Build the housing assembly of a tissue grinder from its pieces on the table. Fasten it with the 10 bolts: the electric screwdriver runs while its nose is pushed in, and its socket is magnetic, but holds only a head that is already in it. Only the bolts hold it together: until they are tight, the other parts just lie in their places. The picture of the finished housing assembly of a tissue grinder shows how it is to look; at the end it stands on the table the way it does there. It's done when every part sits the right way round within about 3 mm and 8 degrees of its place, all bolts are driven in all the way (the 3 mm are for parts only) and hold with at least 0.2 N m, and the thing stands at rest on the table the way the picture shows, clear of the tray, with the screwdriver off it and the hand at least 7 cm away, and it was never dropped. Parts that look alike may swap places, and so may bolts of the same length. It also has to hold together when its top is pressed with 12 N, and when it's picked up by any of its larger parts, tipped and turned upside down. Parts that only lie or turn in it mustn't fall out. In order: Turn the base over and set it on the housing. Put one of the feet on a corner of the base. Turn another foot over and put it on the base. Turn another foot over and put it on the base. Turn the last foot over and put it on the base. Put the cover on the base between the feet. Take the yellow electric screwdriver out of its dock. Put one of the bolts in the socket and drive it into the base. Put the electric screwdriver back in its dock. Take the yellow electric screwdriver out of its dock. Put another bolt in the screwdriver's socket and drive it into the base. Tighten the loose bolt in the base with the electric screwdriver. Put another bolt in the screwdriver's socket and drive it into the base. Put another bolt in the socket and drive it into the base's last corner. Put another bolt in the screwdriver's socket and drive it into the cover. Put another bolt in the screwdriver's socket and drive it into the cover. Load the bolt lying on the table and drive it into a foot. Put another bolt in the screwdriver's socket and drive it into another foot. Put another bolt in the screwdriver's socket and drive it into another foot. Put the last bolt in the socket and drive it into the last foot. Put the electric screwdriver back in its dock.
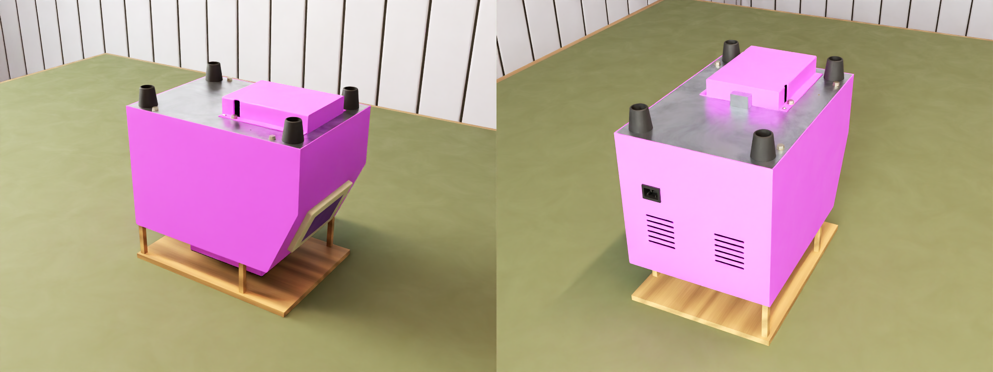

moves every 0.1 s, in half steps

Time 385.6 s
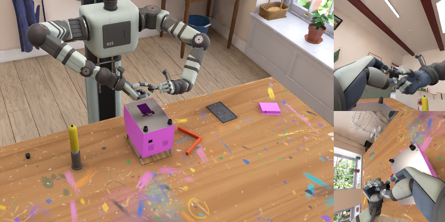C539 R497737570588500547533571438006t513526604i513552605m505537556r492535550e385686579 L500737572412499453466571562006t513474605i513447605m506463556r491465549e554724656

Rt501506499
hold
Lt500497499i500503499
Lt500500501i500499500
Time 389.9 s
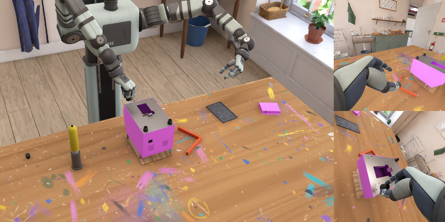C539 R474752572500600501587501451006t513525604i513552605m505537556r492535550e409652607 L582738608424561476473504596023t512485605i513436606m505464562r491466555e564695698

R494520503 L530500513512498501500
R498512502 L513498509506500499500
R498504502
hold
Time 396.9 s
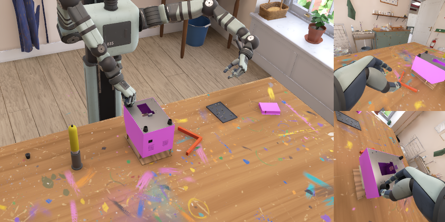C539 R474760572501600500587499452009t513524605i513554606m505537556r492535550e412656602 L585738610424562478473500596023t512485605i513436606m505464562r491466555e565695695

Rt500499500i500501500
Rt500497500i500503500
Rt500494500i500507500m500500502r500500501
Rt500494500i499507500r500499503
Rr500499504
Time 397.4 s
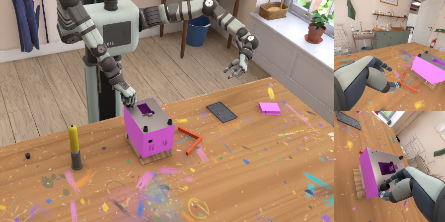C539 R474760572501600500587499452018t513518605i513560606m505537558r492534552e412656602 L585738610424562478473500596023t512485605i513436606m505464562r491466555e565695695

Rm500500504r500499504
hold
Rm500500502
Rm500500502
Rm500500501
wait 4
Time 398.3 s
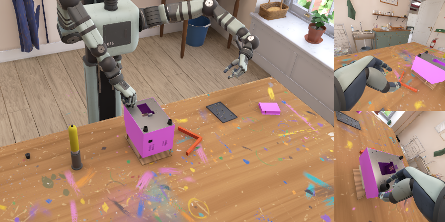C539 R474760572501600500587499452019t513517605i512562606m505536562r492533555e412656602 L585738610424562478473500596023t512485605i513436606m505464562r491466555e565695695

R498488502
R498474502
R496452502
R494434503
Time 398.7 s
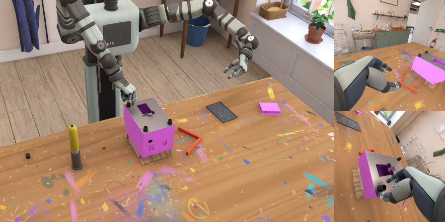C539 R474756572501600500587499452019t513517605i512562606m505536562r492533555e410654605 L586738610424562478473500596023t512485605i513436606m505464562r491466555e565695695

R496438502
R496454500
R498476498
hold
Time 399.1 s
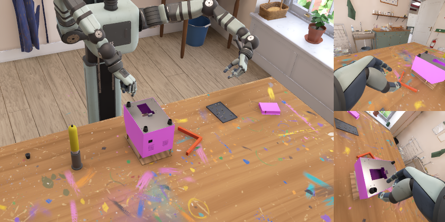C539 R474745572501600500587499452019t513517605i512562606m505536562r492533555e406650611 L585738610424562478473500596023t512485605i513436606m505464562r491466555e565695695

hold
hold
R496498502
hold
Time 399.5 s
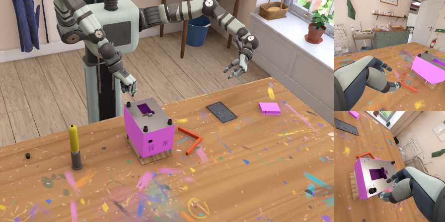C539 R474745572501600500588499452019t513517605i512562606m505536562r492533555e406650611 L585738610424562478473500596023t512485605i513436606m505464562r491466555e565695695

hold
hold
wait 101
R496500500t500501500i500499500
R488504497
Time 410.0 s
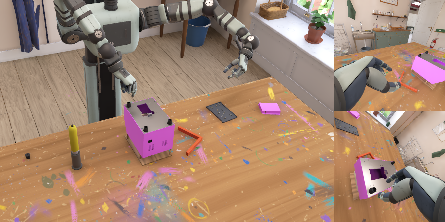C539 R474745572501600500588499452019t513517605i512562606m505536562r492533555e406650611 L585738610424562478473500596023t512485605i513436606m505464562r491466555e565695695

R477508494
R458516486
R441526478
R425534472
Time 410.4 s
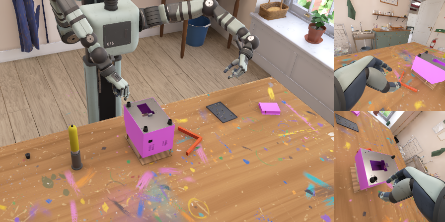C539 R464749568501600499588499452018t513518605i512561606m505536562r492533555e401651608 L586738610424562478473500596023t512485605i513436606m505464562r491466555e565695695

R412540467
R410540467500498500500
R408542468
R408540468
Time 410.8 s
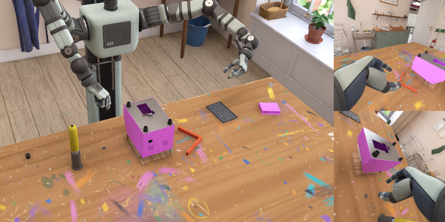C539 R445758560501600500588499452018t513518605i512561606m505536562r492533555e388657601 L585738610424562478473500596023t512485605i513436606m505464562r491466555e565695695

R410538467
R410538467
R410540465
R410540467500498500500
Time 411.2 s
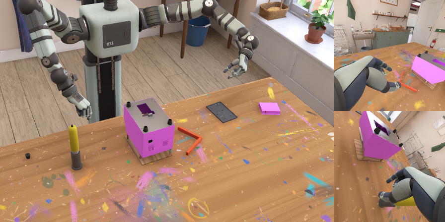C539 R426767553501600500588499453018t513518605i512561606m505536562r492533555e375664598 L585738610424562478473500596023t512485605i513436606m505464562r491466555e565695695

R408540466
R410540467e454542487
R410542469500500502500
R410540467
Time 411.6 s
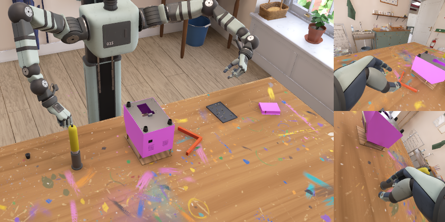C539 R407776546500600500588499453018t513518605i512561606m505536562r492533555e365672595 L585738610424562478473500596023t512485605i513436606m505464562r491466555e565695695

R410540465500498500500
R410540465
R412540467
R412542467
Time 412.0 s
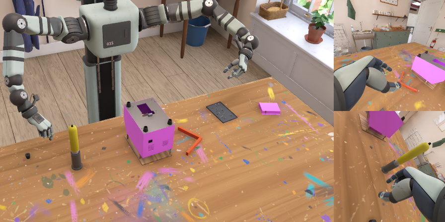C539 R387785538501600500589499454018t513518605i512561606m505536562r492533555e359683593 L585738610424562478473500596023t512485605i513436606m505464562r491466555e565695695

R412540467500500502500
R422534470
R433530475500500500500
R454520483
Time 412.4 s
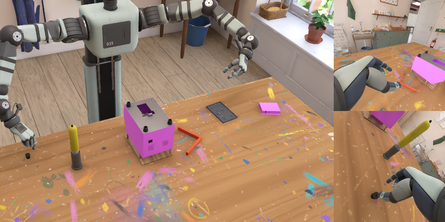C539 R371793531500600500589500455018t513518605i512561606m505536562r492533555e354695591 L585738609424562478473500596023t512485605i513436606m505464562r491466555e565695695

R469512491
R485504496
hold
hold
hold
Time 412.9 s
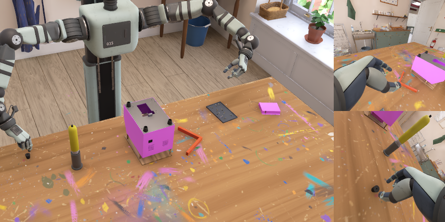C539 R369794530500600500589500454018t513518605i512561606m505536562r492533555e352699591 L585738609424562478473500596023t512485605i513436606m505464562r491466555e565695695

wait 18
R498500502
R500508502
R500516504
R500528504
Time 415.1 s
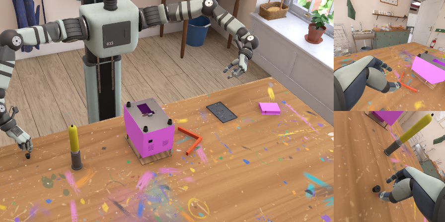C539 R369796530500600500589500455018t513518605i512561606m505536562r492533555e352700590 L585738610424562478473500596023t512485605i513436606m505464562r491466555e565695695

R500536504
R500536502
R500528502
R500520502
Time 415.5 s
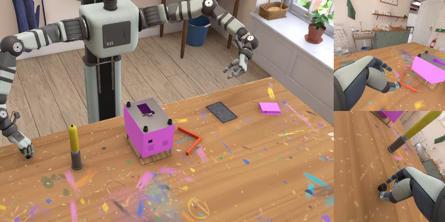C539 R369803530500600500589500455018t513518605i512561606m505536562r492533555e353706589 L585738609424562478473500596023t512485605i513436606m505464562r491466555e565695695

R500512504
hold
hold
Rt500502500i500496500
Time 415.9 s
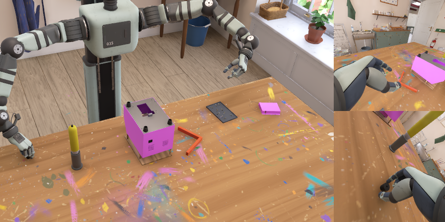C539 R369805531500600500589500454018t513518605i513561606m505536562r492533555e353708589 L585738609424562478473500596023t512485605i513436606m505464562r491466555e565695695

Rt500505500i500493500
Rt500505500
Rt500505500i501493500
Rt500505500i501493500
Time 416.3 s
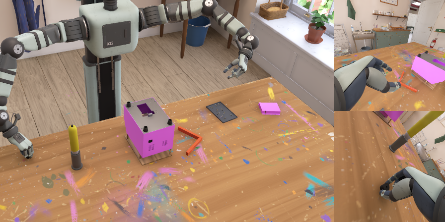C539 R369805531500600500589500454009t513523605i513553606m505536562r492533555e353708589 L585738609424562478473500596023t512485605i513436606m505464562r491466555e565695695

Rt500504500i501493500
Rt500503499i500496498
Rt501506498i501493497m500500498r500501498
Rm500500497r500500498
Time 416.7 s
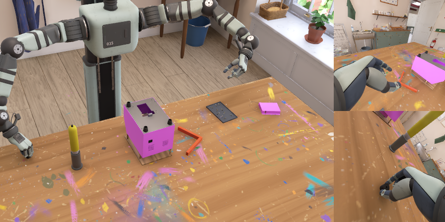C539 R369805531500600500589500454007t513524605i513551605m505536561r492534554e353708589 L585738609424562478473500596023t512485605i513436606m505464562r491466555e565695695

Rt500508498i501493498r500500497
Rm500500497
Rr500500498
Rm500500497r500501498
hold
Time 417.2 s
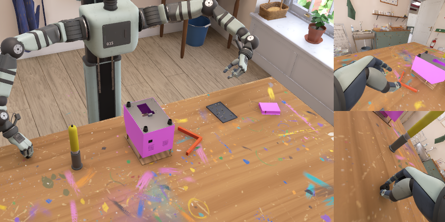C539 R369805531500600500589500454007t512524604i513551605m506537557r492534550e353708589 L585738609424562478473500596023t512485605i513436606m505464562r491466555e565695695

hold
Rt501507498
hold
hold
Rt501507499
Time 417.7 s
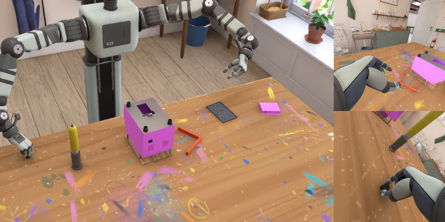C539 R369805531500600500589500454007t512524604i513551605m506537556r492535550e353708589 L585738609424562478473500596023t512485605i513436606m505464562r491466555e565695695

hold
hold
hold
hold
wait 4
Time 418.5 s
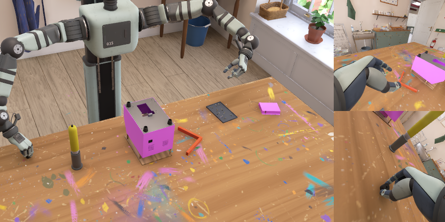C539 R369805531500600500589500454007t513524605i513551605m506537556r492535550e353708589 L585738609424562478473500596023t512485605i513436606m505464562r491466555e565695695

hold
hold
hold
hold
hold
hold
hold
hold
hold
hold
hold
hold
hold
Rt501508498
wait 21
R500494502 L496498502t500497500i500503500
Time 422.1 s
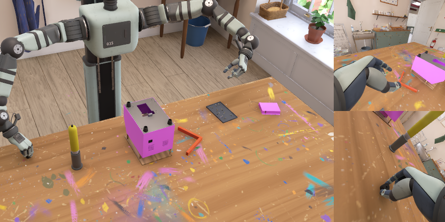C539 R369805531500600500589500454007t513524605i513551606m506537556r492535550e353708589 L585738609424562478473500596023t512485605i513436606m505464562r491466555e565695695

R500484502 L492500499502498502500t500495499i500505499m500500499
R502470502 L485500496504496504500t500493499i500507499m500500497r500500498
R511454507502498496500e493466513 L477498492508494503500t500494499i500506499
R523440510503498492500 L469498489511494505500t500501500i500499500m500500501r500500501
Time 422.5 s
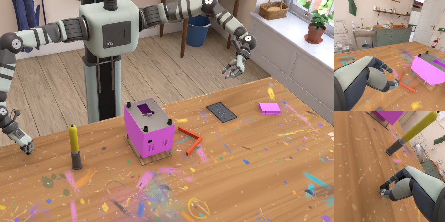C539 R371797531502600501589498455007t513524605i513551606m506537556r492535550e352703590 L581738608423561479470495595012t513478604i513443605m506464560r491466553e564693696

R536434514505498487500 L460496486511492509500
R550434519506498483500 L456498485513490511500i500497501
R563434521508498477500 L456498485515490510500
R569438523509498475500 L456498483513492511500
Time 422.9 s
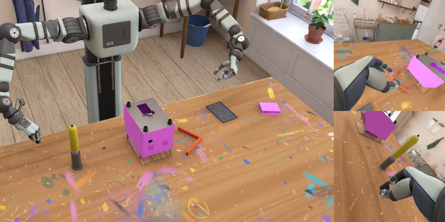C539 R383783535516599505589488456007t513524605i513551606m506537556r492535550e351694594 L572738604420557480464483592017t512482604i513439606m506464562r491466555e562687696

R571442525509496475500i501493499 L454498483513492511500
R573442524509496475500 L454498483513490511500
R573440524509496475500i501493498 L454500485511490511500
R573438526509496473500 L456498485509490513500
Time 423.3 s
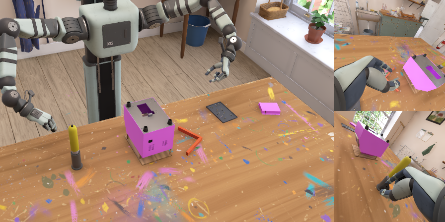C539 R399771540534593513587475457007t513525605i513552606m506536556r492535550e349690597 L562738600417552479460472587017t512482604i513439606m506464562r491466556e561684695

R573442526509498473500 L456498485512492515500
R575446524509498475500e487510509 L456498483512492515500
R577452524509496475500 L456500483509490513500
R581458527511496473500 L454500485509490513500
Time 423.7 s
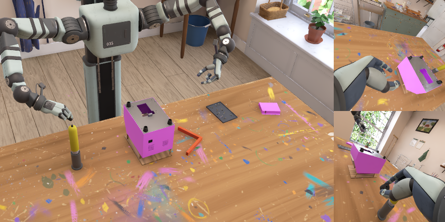C539 R415761545549585519582463457007t513525605i513552606m506536556r492535550e347691599 L554737596414545477458461582017t512482604i513439606m506464562r491466556e560683693

R584466529511498471500 L454498485508490515500
R588472529511498469500 L454498485508490515500
R588476529511496471500 L456500485508490515500
R586476529513496470500 L456498483506490515500
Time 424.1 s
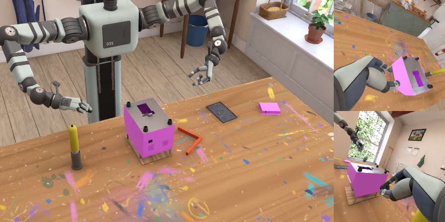C539 R436753551567569529573449455007t513525605i513552606m506536556r492535550e348698595 L543737591411535473457450576017t512482604i513439606m506464562r491466556e560682691

R588476531513496470500 L456500483506490517500
R588476531513498470500 L454500485506490517500
R588476531513498470500 L454498485506490517500
R588476531513498470500 L454498485504490516500
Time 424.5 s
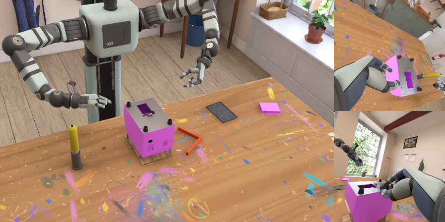C539 R456748558579550537562439450007t513525605i513552606m506536556r492535550e356704587 L533737587409525467459442570017t512482604i513439606m506464562r491466556e560683689

R588478531513496470500 L454500483504490516500
R588478531513496468500 L456500483502490518500
R588478529513498470500 L456500485502490518500
R590478531513498470500 L454498485502490518500
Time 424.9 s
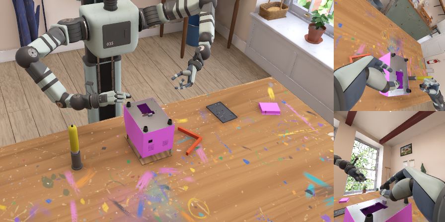C539 R475742564586527543549432445007t513525605i513552606m506536556r492535550e371711578 L523737583409514461462435566017t512482604i513439606m506464562r491466556e560685685

R590478531513498470500 L454498485502490518500
R586480529513498472500 L456500487500492518500
R575482526514498476500 L462500488500492514500
R561484524510498481500 L469500491499492512500
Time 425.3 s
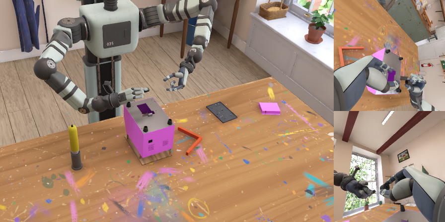C539 R493738570588506546537430439007t513525605i513551606m506536556r492535550e388721573 L515736579411503455466430563017t512482604i513439606m506464562r491466556e560687681

R540488518506498485500 L477496494499494508500
R523492512505500491500 L486498498
R509496505502500496500 L492498501500500502500
hold
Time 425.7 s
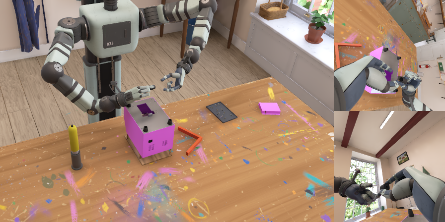C539 R498736571588500547533429438007t513525605i513551606m506536556r492535550e395725573 L512736578411500453467429563017t512482604i513439606m506464562r491466556e560687679

hold
hold
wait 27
L494500499
L485500496
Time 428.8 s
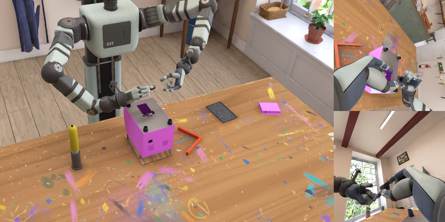C539 R498736571588500547533429438007t513525605i513551606m506536556r492535550e395725573 L512736578411500453467429563017t512482604i513439606m506464562r491466556e560687679

L473500491
L461500488500498500500
L458502484
R498498502 L460500486
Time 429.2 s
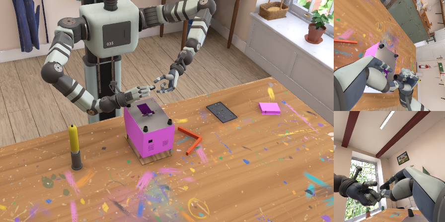C539 R498736571588500547533429438007t513525605i513551606m506536556r492535550e395725573 L504737575412500453467429562017t512482604i513439606m506464562r491466556e558686674

L471500489
L483500494
L492498499
hold
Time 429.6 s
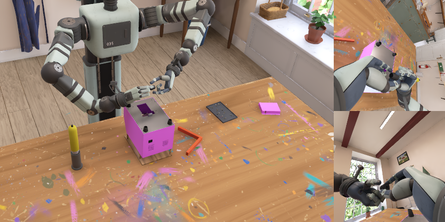C539 R498736571588500547533429438007t513525605i513551606m506536556r492535550e395725573 L501737573412500453467429562017t512482604i513439606m506464562r491466556e556686670

hold
Lt500499501i500503500
Lt500496501i500506500
Lt500495500i500506500
Lt500494500i500506500
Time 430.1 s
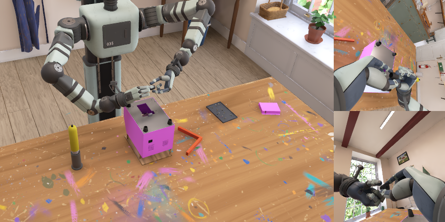C539 R498736571588500547533429438007t513525605i513551606m506536556r492535550e395725573 L501737573412500453467429562011t513478605i513445606m506464562r491466556e556686670

Lt500494500i500506500
Li500507500
Lt500499499i500503499
Lt500495498i501507497m500500499r500500499
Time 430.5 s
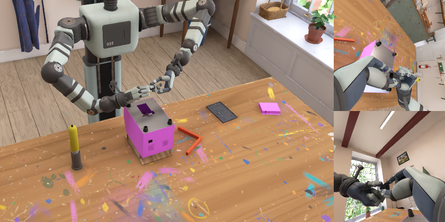C539 R498736571588500547533429438007t513525605i513551606m506536556r492535550e395725573 L501737573412500453467429562007t512476605i513448606m506464562r491466556e556686670

Lt500493498i501507497m500500497r500500497
Lt501493498i501507498
Lm500500497r500500498
Lm500500497r500500498
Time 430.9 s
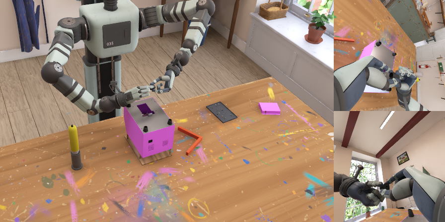C539 R498736571588500547533429438007t513525605i513551606m506536556r492535550e395725573 L501737573412500453467429562006t513475604i513448606m506463558r491466552e556686670

Lr500500498
Lm500500498
Lr500499498
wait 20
Li501508498
hold
hold
Rt500507498
Rt500503499i500497499
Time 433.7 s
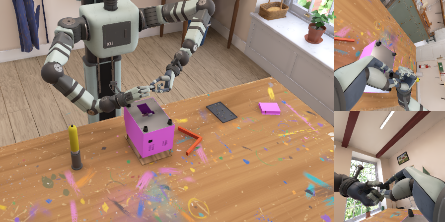C539 R498736571588500547533429438007t513525605i513551606m506536556r492535550e395725573 L501737573412500453467429562006t513475604i513448606m506463556r491465549e556686670

Rt500499500i500501500
hold
Rt500499500 Lt500494499
Rt500499500i500501500
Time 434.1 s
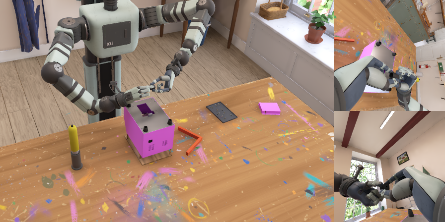C539 R498736571588500547533429438009t513523605i513553606m506536556r492535550e395725573 L501737573412500453467429562006t513475604i513449606m506463556r491465549e556686670

Rt500498500i500502500
Rt500495500i500506500m500500501r500500501 Li501507498
Rt500492500i500509499m500499503r500499503
Rt500492500i500508499r500499504
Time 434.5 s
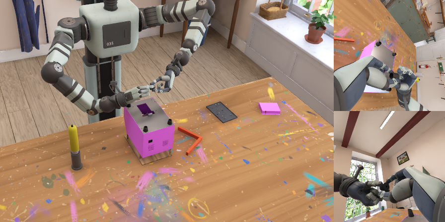C539 R498736571588500547533429438018t513517605i513560605m506536558r492534552e395725573 L501737573412500453467429562006t512475605i513449606m506463556r491465549e556686670

Rt500496500m500500504
Rm500501503r500500502
Rm500501503
Rr500500501
Lt501493498
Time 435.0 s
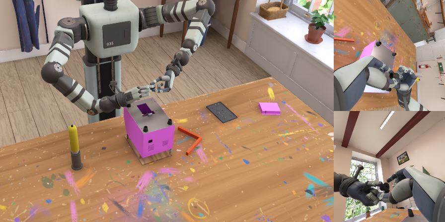C539 R498736571588500547533429438023t513515605i513563605m506536562r492534555e395725573 L501737573412500453467429562006t512475605i513449606m506463556r491465549e556686670

hold
L500498502
L505498506
R496498500 L511498509500502498500t501494499
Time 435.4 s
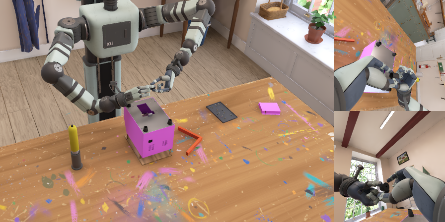C539 R498736571588500547533429438023t513515605i513563605m505537562r492534555e395725573 L501737573412500453467429562006t513475604i513449606m506463556r491465549e557686671

R485498494 L515500512503510492500
R475498489 L517500512504516485500
R462498482500500502500 L511502511508526477500
R451498475501500506500 L503502508511536471500
